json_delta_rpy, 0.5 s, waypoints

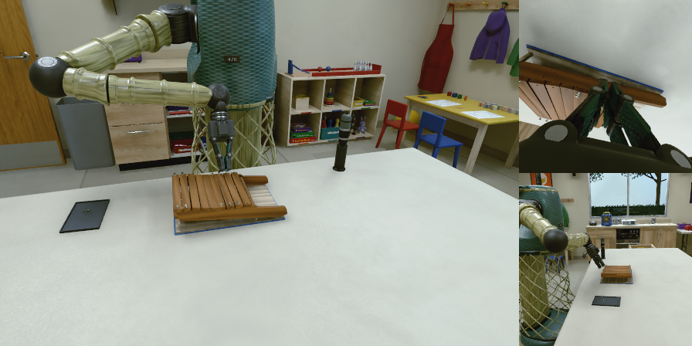R 526 -31 76, 49 9 -87, -21 98 -2, 6. Base. Camera 1463 4 517, -89 8 -45, 8 100 2

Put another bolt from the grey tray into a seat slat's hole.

{"arm": {"position": {"x": 0.6, "y": 1.3, "z": -2.4}, "grip": 0.00}}
